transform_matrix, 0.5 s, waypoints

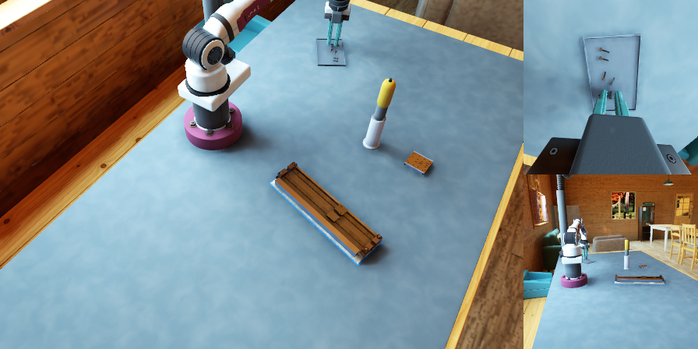R 114 543 27, 0 0 -100, -92 -39 0, 14. Camera 606 -670 946, -33 51 -80, 84 55 0
matrix: 0.392 -0.920 0.000 0.114 -0.920 -0.392 0.001 0.543 -0.001 0.000 -1.000 0.027; gripper: 0.014

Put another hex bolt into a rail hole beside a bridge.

matrix: 0.393 -0.920 0.000 0.114 -0.920 -0.393 0.002 0.542 -0.001 -0.001 -1.000 0.015; gripper: 0.009
